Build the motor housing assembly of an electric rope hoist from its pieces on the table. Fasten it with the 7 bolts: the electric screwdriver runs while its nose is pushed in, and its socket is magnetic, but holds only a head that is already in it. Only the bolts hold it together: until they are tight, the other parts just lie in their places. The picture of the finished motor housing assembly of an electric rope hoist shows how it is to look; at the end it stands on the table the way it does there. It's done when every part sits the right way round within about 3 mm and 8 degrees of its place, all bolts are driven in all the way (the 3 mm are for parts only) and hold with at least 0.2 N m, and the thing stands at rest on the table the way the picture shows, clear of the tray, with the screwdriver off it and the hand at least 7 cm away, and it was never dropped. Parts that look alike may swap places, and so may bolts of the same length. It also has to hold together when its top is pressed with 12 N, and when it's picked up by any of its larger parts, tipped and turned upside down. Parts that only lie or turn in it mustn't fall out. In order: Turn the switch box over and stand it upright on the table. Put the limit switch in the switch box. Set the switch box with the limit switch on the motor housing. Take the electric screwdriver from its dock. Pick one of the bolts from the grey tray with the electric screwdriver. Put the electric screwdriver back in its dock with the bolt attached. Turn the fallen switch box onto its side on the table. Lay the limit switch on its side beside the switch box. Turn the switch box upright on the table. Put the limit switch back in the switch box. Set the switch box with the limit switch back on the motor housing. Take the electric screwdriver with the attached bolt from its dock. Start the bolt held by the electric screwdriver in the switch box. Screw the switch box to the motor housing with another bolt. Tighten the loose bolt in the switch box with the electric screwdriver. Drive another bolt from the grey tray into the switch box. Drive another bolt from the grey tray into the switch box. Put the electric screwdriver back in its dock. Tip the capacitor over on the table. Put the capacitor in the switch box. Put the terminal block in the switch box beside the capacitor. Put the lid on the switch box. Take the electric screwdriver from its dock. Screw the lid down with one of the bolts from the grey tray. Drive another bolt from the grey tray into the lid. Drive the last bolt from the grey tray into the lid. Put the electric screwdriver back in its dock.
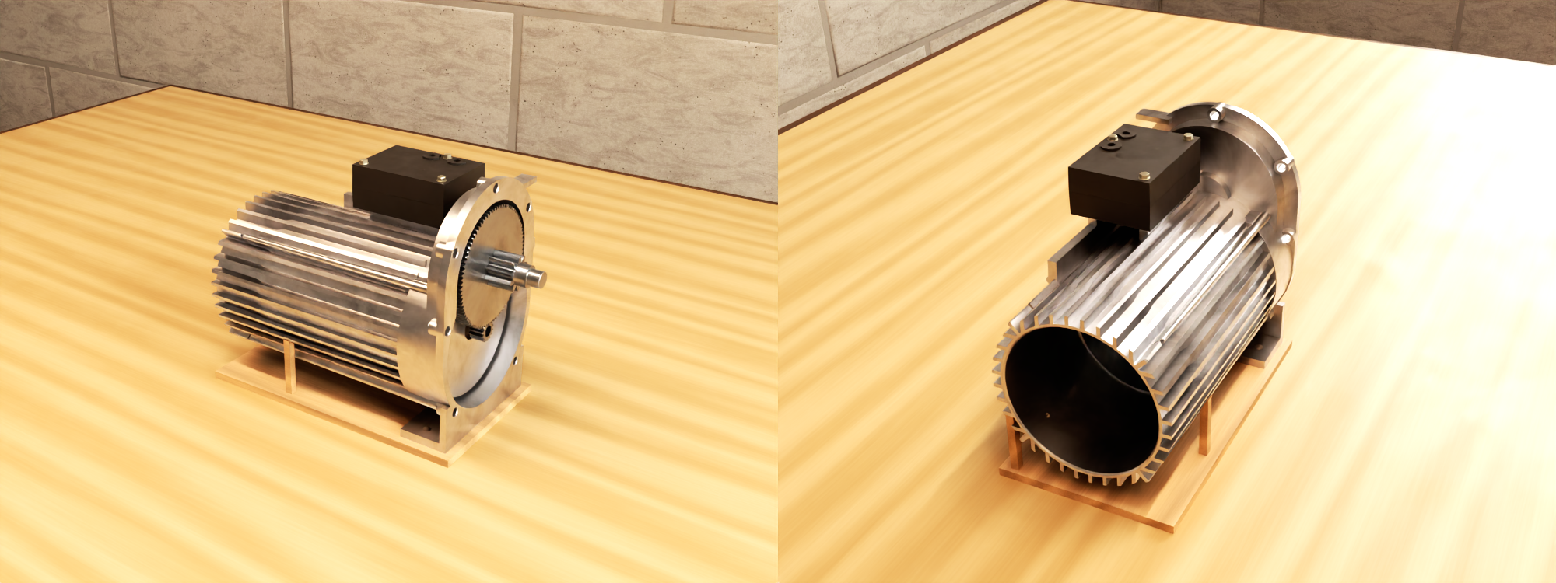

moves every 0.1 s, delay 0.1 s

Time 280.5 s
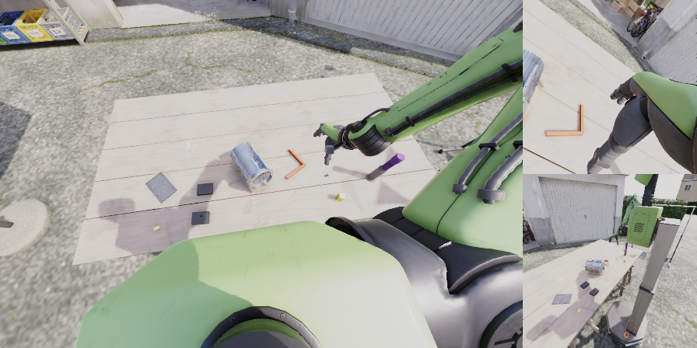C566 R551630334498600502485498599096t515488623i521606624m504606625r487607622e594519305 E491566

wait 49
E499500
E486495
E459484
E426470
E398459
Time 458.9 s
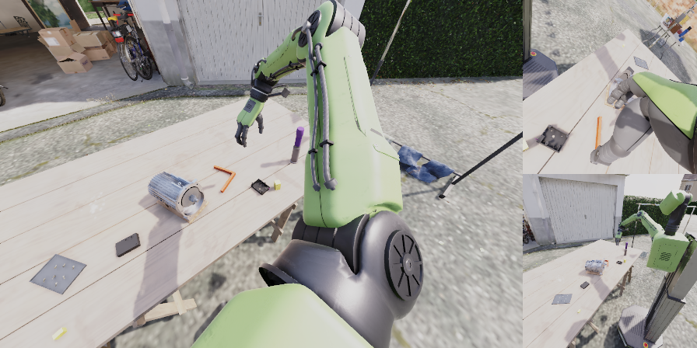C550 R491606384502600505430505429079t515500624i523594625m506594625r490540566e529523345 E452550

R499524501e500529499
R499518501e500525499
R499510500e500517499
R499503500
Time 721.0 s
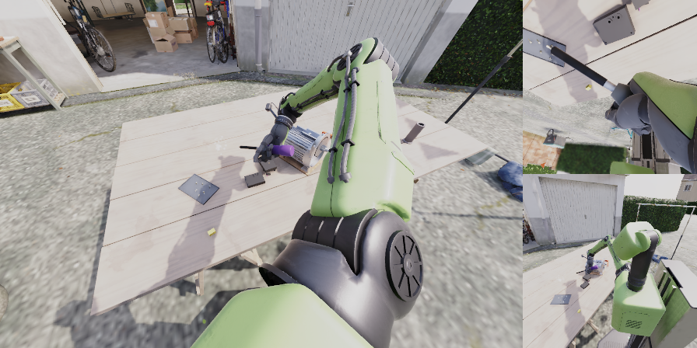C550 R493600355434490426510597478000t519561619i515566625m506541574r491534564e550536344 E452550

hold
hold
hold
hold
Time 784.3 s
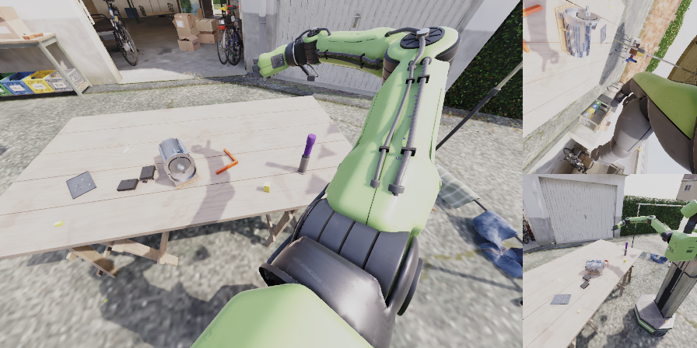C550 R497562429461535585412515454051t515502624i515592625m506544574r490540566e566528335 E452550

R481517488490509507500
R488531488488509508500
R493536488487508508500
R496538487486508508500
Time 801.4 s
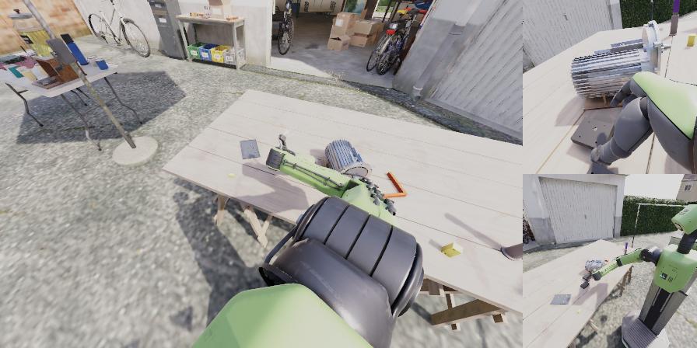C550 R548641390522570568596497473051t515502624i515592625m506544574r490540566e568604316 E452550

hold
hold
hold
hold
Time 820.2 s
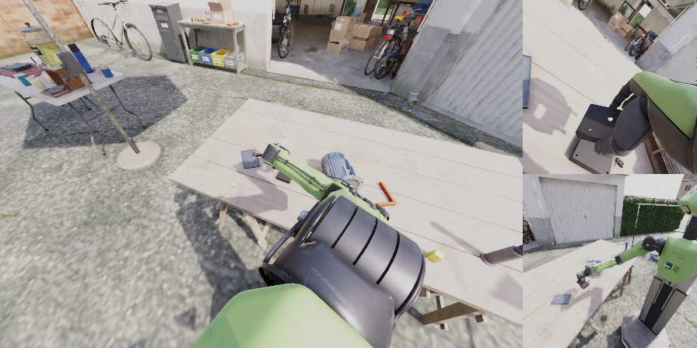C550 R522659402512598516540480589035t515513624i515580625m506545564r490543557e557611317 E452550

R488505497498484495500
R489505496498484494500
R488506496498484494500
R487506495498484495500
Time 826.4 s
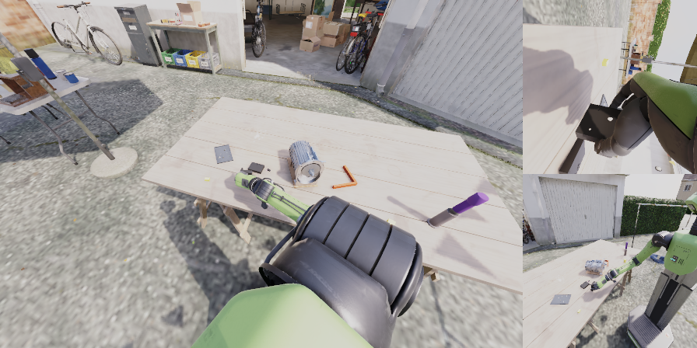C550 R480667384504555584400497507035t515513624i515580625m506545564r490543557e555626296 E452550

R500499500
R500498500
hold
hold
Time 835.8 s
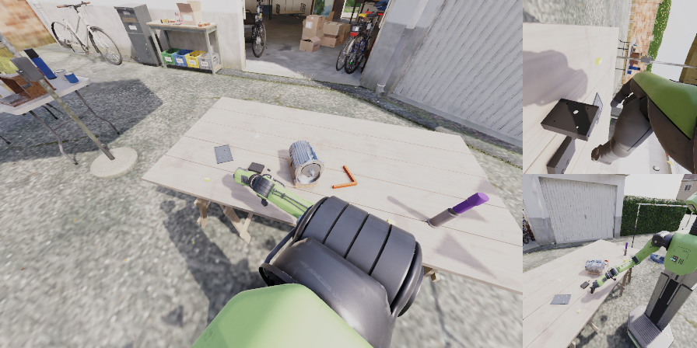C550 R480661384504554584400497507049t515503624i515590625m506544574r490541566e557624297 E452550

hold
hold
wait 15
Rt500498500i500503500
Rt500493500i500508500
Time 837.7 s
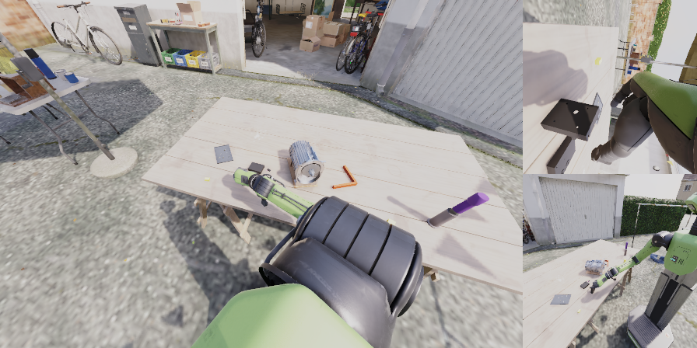C550 R480661384504554584400497507049t515503624i515590625m506544574r490541566e557624297 E452550

Rt500489499i500512499
Rt500488499i500511499
hold
hold
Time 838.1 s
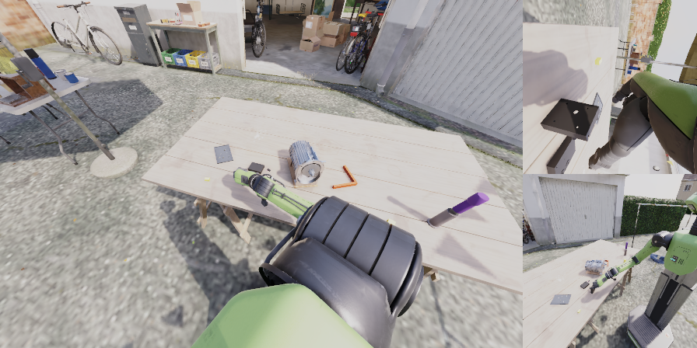C550 R480661384504554584400497507067t515492624i515604624m506544574r490541566e557624297 E452550

hold
hold
hold
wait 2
Rt500506502i500498501
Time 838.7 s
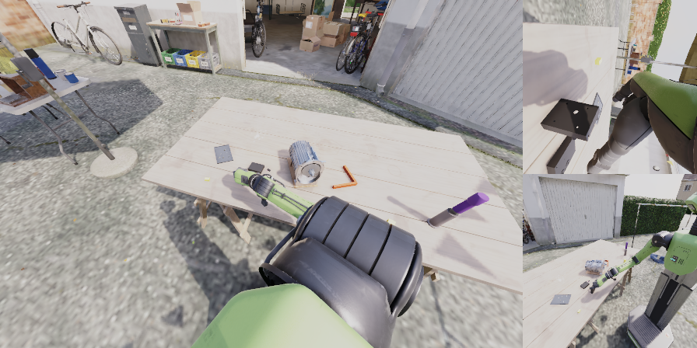C550 R480661384504554584400497507071t515488623i515604624m506544574r490541566e557624297 E452550

R502500502498502501500t500515501i500489501
R505500504496505502500t500515500i500488501
R508499506493509503500t500510498i500488496
R511498507491512504500t500507493i500489488
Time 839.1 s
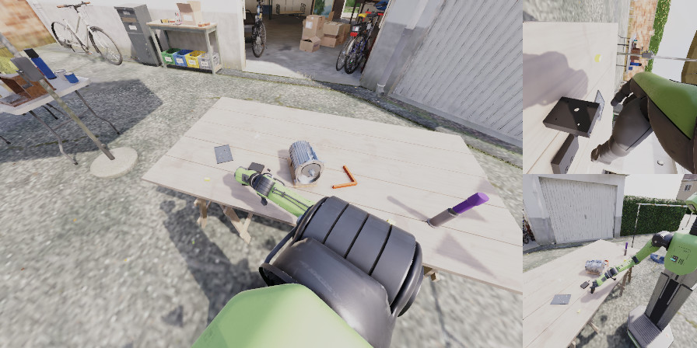C550 R482661385508558581401496512050t515503624i515592625m506544574r490541566e558623298 E452550

R512497508490514505500t501510486i501488483
R512497508491515505500t501510485i501490487
R512497506492514505500t501511489i501490494
R513496506492514506500t501511495i501490499
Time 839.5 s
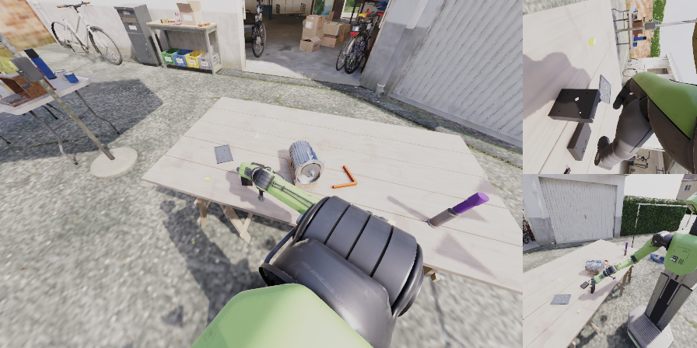C550 R488660388519569569406492534029t516515609i516576608m506544574r490541566e558621302 E452550

R514495506493515506500t501510498i501495500
R513494506493516506500t501508500i501495500
R512493507494516505500t499498500i500497499
R512493506495515505500t500504498i502490496m500500498r500500498
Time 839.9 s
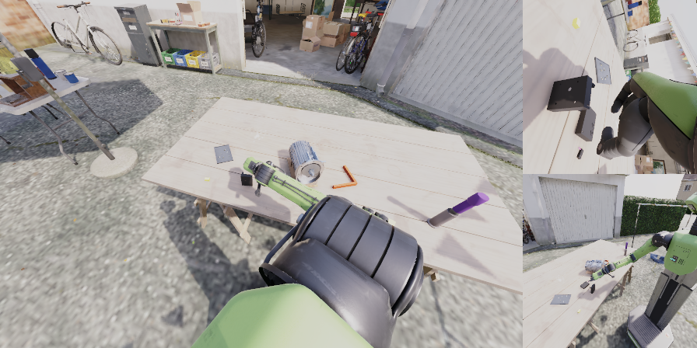C550 R493658390526579556418488556013t517527607i517567608m506544574r490541566e558619306 E452550

R512493505496515506500t501512494i503484492m500500497r500500497
R513492504496516506500t502517493i503483492m500500497
R513491504496516506500t500497502i498507504m500500502r500500502
R513492504497516506500t499492505m500500502
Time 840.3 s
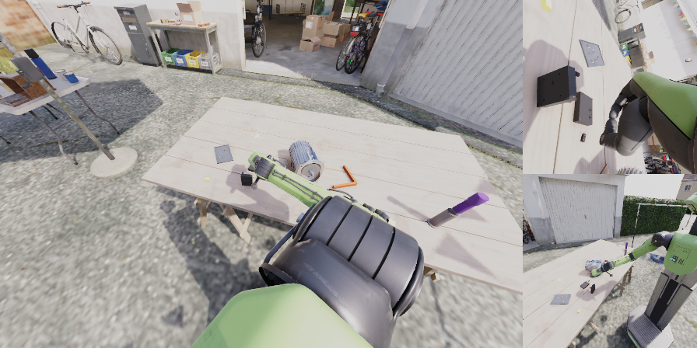C550 R499656391531585543435486574000t518538601i520551601m506543571r490541563e559616309 E452550

R513492504498516506500m500500502
R512492502498516506500m500500501
R511494501498516506500
R510495500498516507500
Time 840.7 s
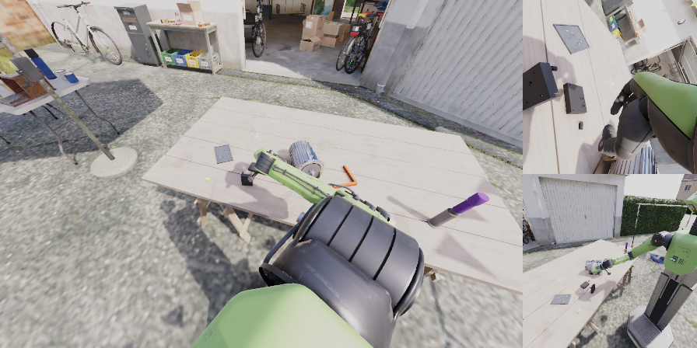C550 R504653392531589532456483588010t517529606i518565607m506543574r490541566e559614312 E452550

R510497499499516507500
R509499498499516507500
R509499498499516507500
R509499498499516507500
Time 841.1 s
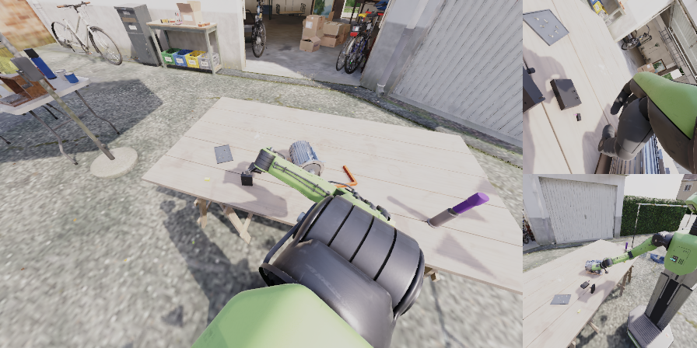C550 R508652392528593523481482597010t517529606i518565607m506543574r490541566e559613314 E452550

R509499498500516507500
R508499498500516507500
R508498498500516506500
R509498498501516506500
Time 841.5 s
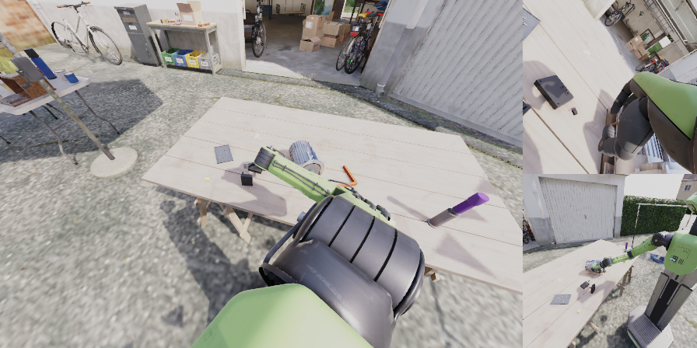C550 R511651391522596517508481598010t517529606i518565607m506543574r490541566e559612314 E452550

R509497498502516506500
R509497498502516506500
R508496498502516506500
R508497497502516505500
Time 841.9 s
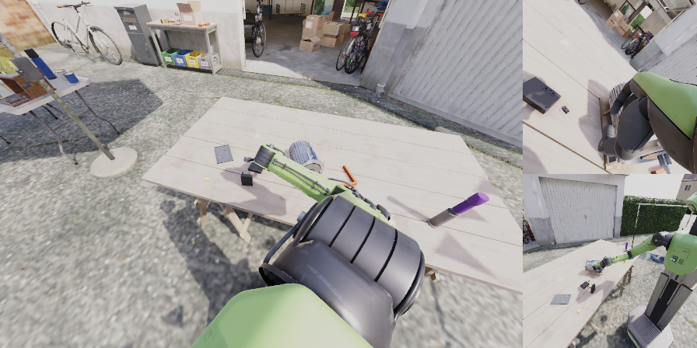C550 R515650390516598514533481592010t517529606i518565607m506543574r490541566e559612315 E452550

R507498498502514504500
R506498499502511503500
R504499499501506502500
hold
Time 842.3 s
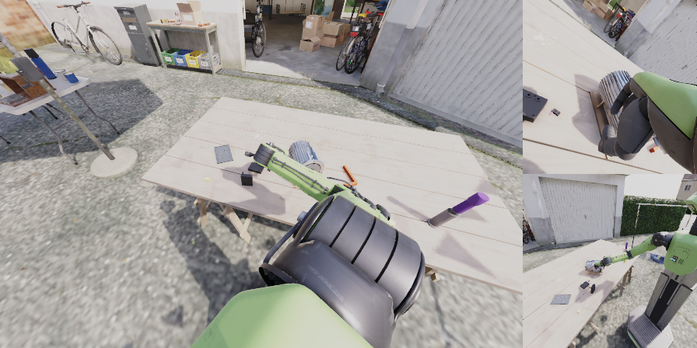C550 R518649390512598514551481584010t517529606i518565607m506543574r490541566e558612316 E452550

hold
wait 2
R500499500500500500500 B503500498
R503500500500501500500 B514500492
R507501500501502499500 B529500483
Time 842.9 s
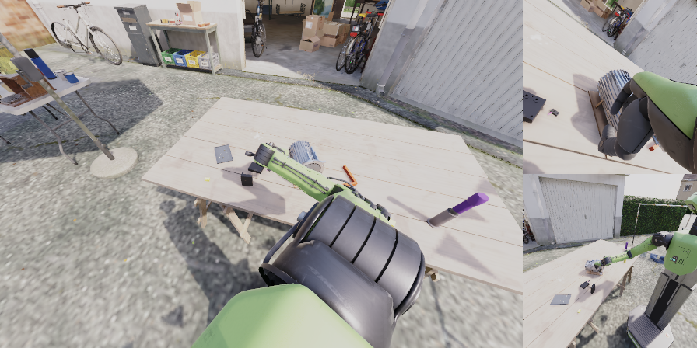C550 R518649390512598514552481583010t517529606i518565607m506543574r490541566e558611316 E452550

R510504500501503498500 B542499476
R510505501500504498500 B546499472
R508502500500503498500 B543499475
R503499499500500500500 B531500482
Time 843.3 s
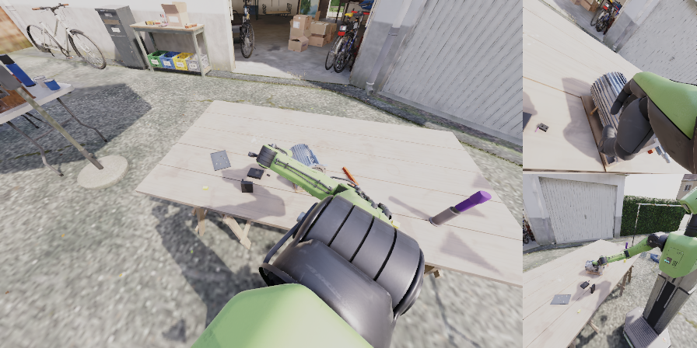C550 R523650389515598515555479581010t517529606i518565607m506543574r490541566e561610315 E452550

R496497498500498501500 B514500492
R490496499499497502500
R489496499499497502500
R492498500
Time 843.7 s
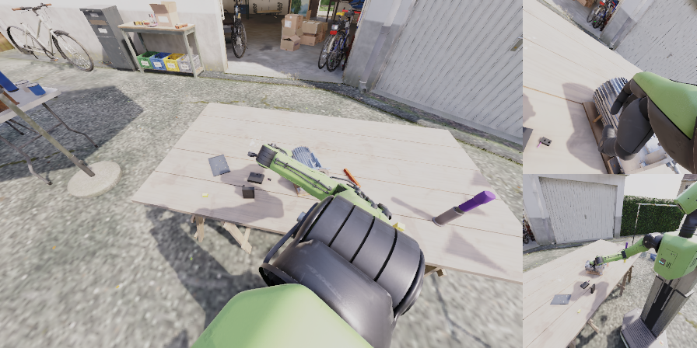C550 R521650389514598514554480582010t517529606i518565607m506543574r490541566e560611316 E452550

R495500501500499500500
R497500501500499500500
hold
hold
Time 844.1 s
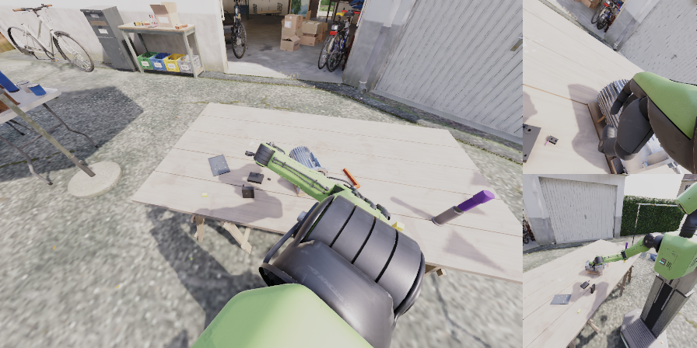C550 R518649389513598514552481583010t517529606i518565607m506543574r490541566e559611316 E452550

R499500500
hold
R500500500
hold
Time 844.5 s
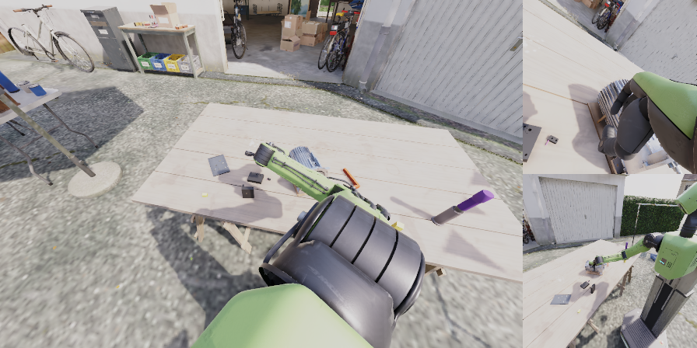C550 R518649390513598514552481583010t517529606i518565607m506543574r490541566e558611316 E452550

hold
R499499499
hold
hold
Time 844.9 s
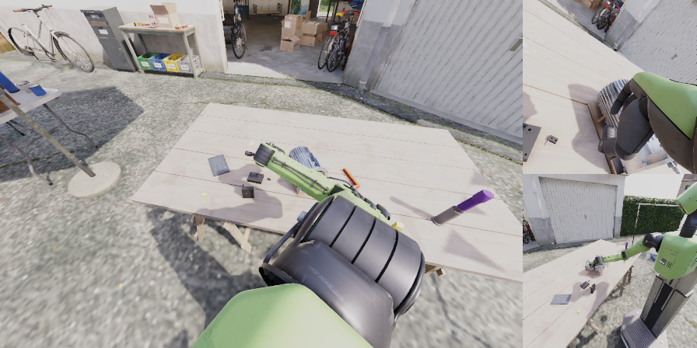C550 R518649389513598514552481583010t517529606i518565607m506543574r490541566e558611316 E452550

hold
hold
hold
R499501500
R499505500e500505500
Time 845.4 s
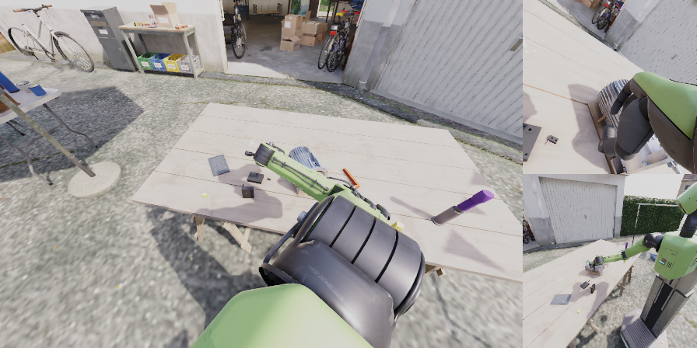C550 R518649389513598514552481583010t517529606i518565607m506543574r490541566e558611316 E452550

R500513500e500513500
R500520500e500521500
R500523500e500524500
R499522500e500522500
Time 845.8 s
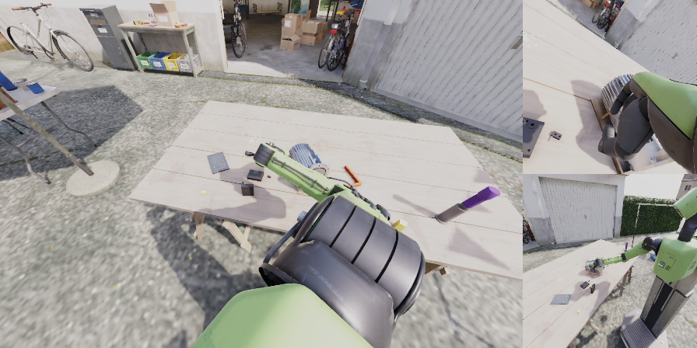C550 R518649389513598514552481583010t517529606i518565607m506543574r490541566e558610316 E452550

R499516499
R499507499e500508500
hold
R500500500
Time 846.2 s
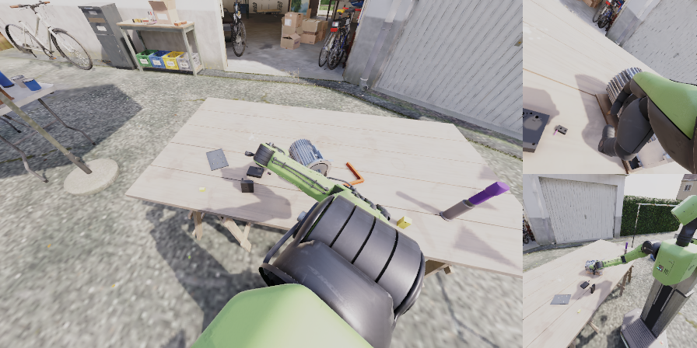C550 R518649389513598514552481583010t517529606i518565607m506543574r490541566e558611316 E452550

hold
hold
hold
R500502500
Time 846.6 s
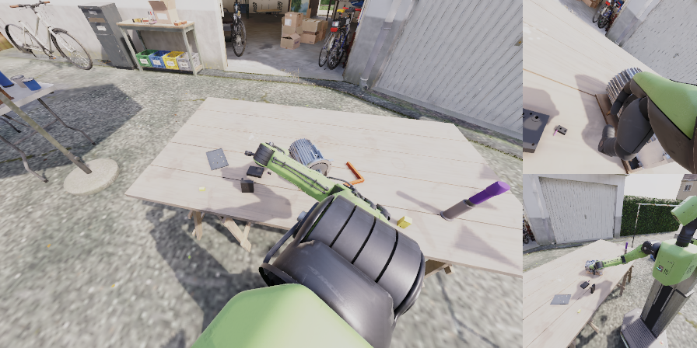C550 R518649389513598514552481583010t517529606i518565607m506543574r490541566e558611316 E452550

R500508500e500508500
R500517500e500517500
R499522500e500523500
R499523500e500523500
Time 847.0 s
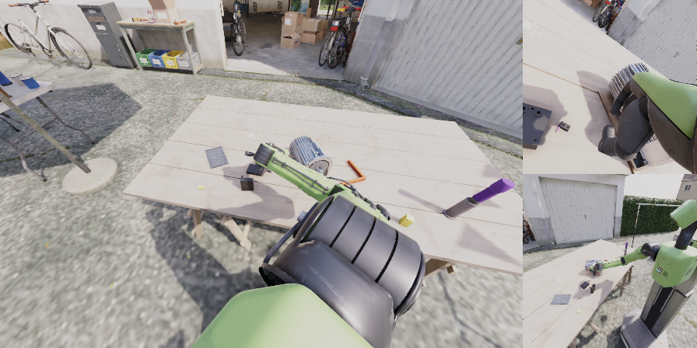C550 R518649389513598514552481583010t517529606i518565607m506543574r490541566e558610316 E452550

R499519500e500520500
R499512500
R500504500
hold
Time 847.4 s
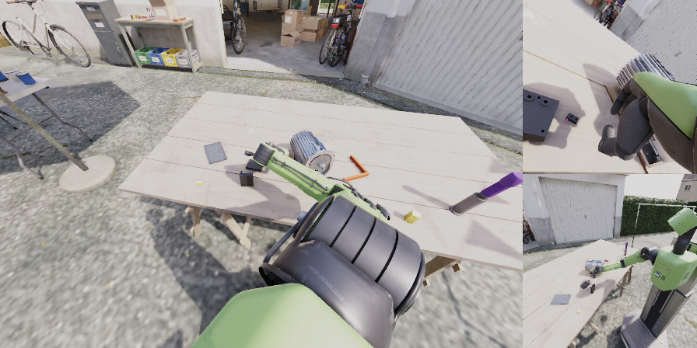C550 R517649389512598514552482583010t517529606i518565607m506543574r490541566e558612316 E452550

hold
hold
hold
hold
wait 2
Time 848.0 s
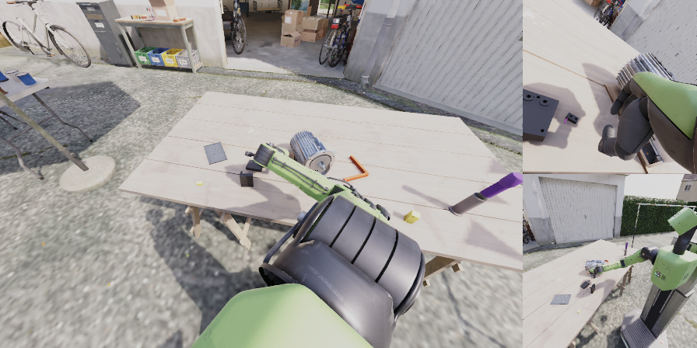C550 R518650389512598514552482583010t517529606i518565607m506543574r490541566e558612316 E452550

hold
hold
hold
hold
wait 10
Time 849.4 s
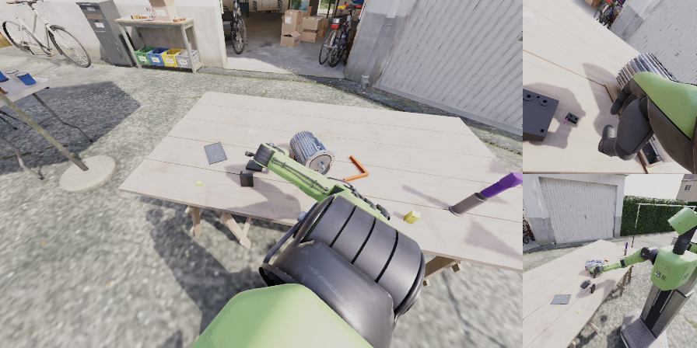C550 R518650389512598514552482583010t517529606i518565607m506543574r490541566e558612316 E452550

hold
hold
hold
hold
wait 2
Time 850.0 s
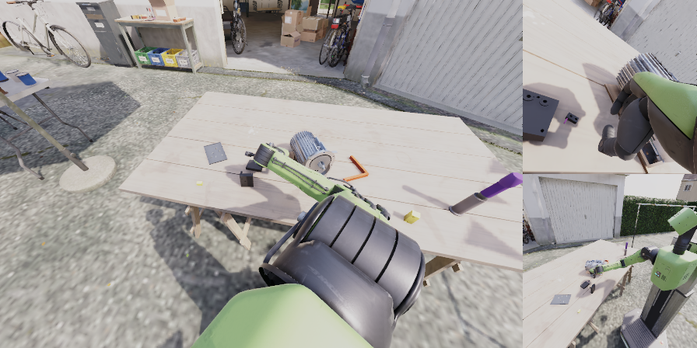C550 R518650389512598514552482583010t517529606i518565607m506543574r490541566e558612316 E452550

hold
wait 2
R499499500
R499498500
R500498499
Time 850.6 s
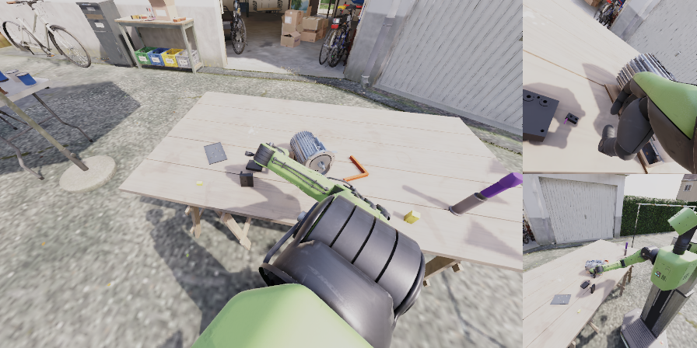C550 R518649389512598514552482583010t517529606i518565607m506543574r490541566e558612316 E452550

hold
R500500500
hold
hold
hold
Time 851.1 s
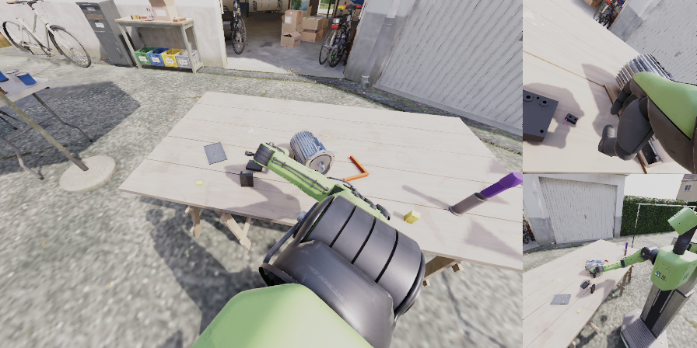C550 R518649389513598514552481583010t517529606i518565607m506543574r490541566e558611316 E452550

hold
R499500500500500500500
R493500505499499501500
R487501510498498503500
R485504511498498503500
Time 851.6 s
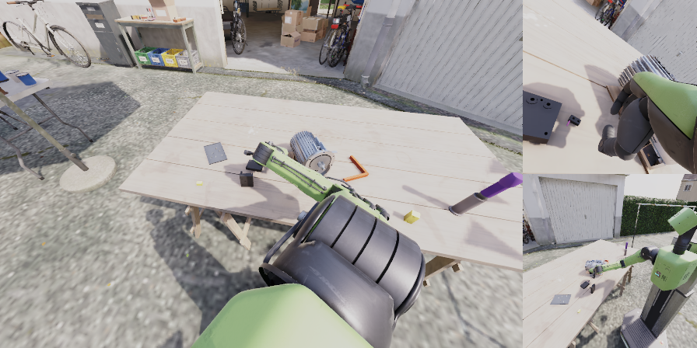C550 R516649391511598513552483584010t517529606i518565607m506543574r490541566e557612317 E452550

R487506510498499503500
R490506508498499503500
R492508506
R495510503499499502500
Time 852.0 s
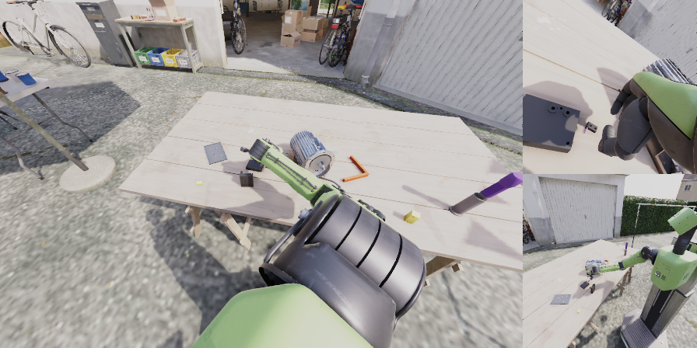C550 R510652395507599510551488585010t517529606i518565607m506543574r490541566e550614318 E452550

R497511502
R499507501500500501500
hold
hold
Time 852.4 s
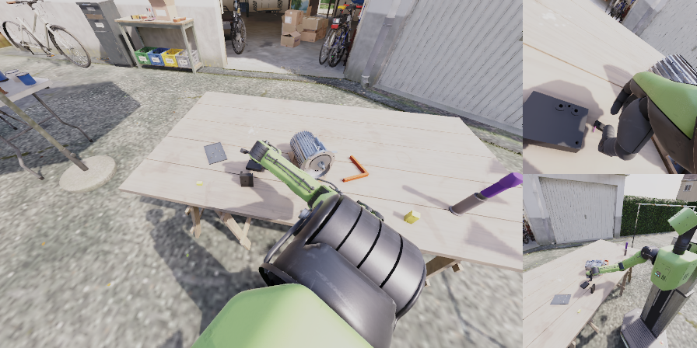C550 R509656396505599509550490586010t517529606i518565607m506543574r490541566e548615317 E452550

hold
R500500500
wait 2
R500502500500499500500
R500507500500496500500
R500511500500495500500
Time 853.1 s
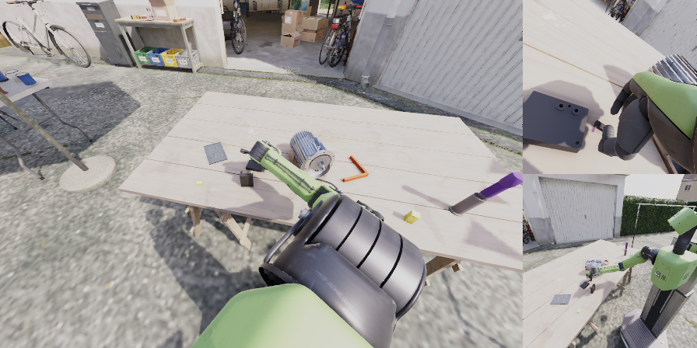C550 R509656396505599509550489586010t517529606i518565607m506543574r490541566e548615317 E452550

R501512500
R501511500
R500508500500499501500
R499505500
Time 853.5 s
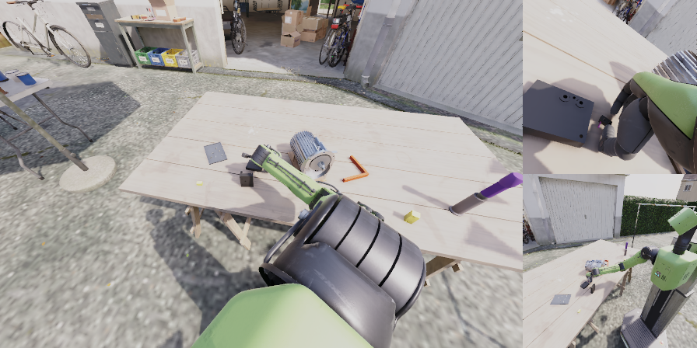C550 R509661396504599509546490588010t517529606i518565607m506543574r490541566e549616316 E452550

hold
hold
R500500500
hold
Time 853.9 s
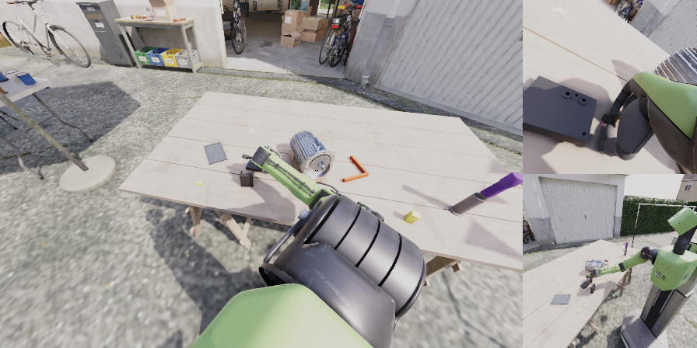C550 R509662396503600509545490589010t517529606i518565607m506543574r490541566e549617315 E452550

hold
R500501500
R500503500
Rt500499500
hold
R501502500t501499501
